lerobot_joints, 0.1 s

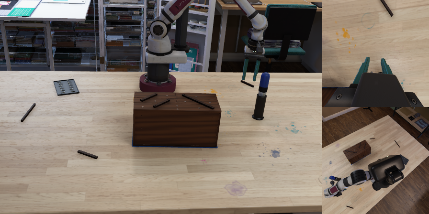R joints -72 33 100 -17 57 -110, 130 388 113, 2 -3 -100, 20 98 -3, 34. Camera 1669 -161 808, -87 9 -48, 8 100 4
{"j1.pos": -72.2, "j2.pos": 33.2, "j3.pos": 99.6, "j4.pos": -16.8, "j5.pos": 57.0, "j6.pos": -110.1, "grip.pos": 43}

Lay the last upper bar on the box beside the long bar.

{"j1.pos": -79.0, "j2.pos": 35.7, "j3.pos": 99.1, "j4.pos": -14.9, "j5.pos": 53.7, "j6.pos": -118.5, "grip.pos": 43}
